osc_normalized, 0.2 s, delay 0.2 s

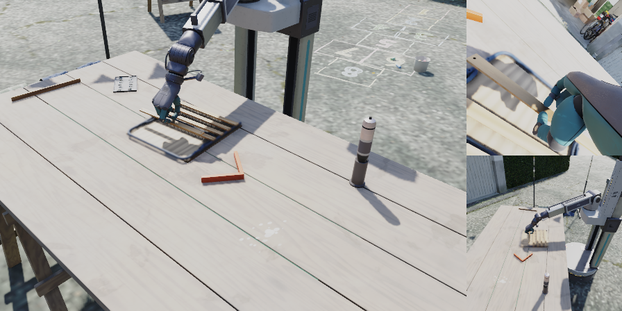R 710 275 57, -9 2 -100, 99 13 -9, 0, tips 18 35 104, 19 61 104, 7 32 71, -8 29 65, -17 31 58. Base. Camera 1571 1370 853, -61 -56 -56, -69 73 1

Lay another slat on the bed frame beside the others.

[-0.002, 0.014, -0.006, 0.000, 0.000, 0.000, 0.99, 0.000, 0.000, 0.000, 0.000, 0.000, 0.000, 0.000, 0.000, 0.000, 0.000, 0.000, 0.000, 0.000, 0.000, 0.000, 0.000, 0.000, 0.000]
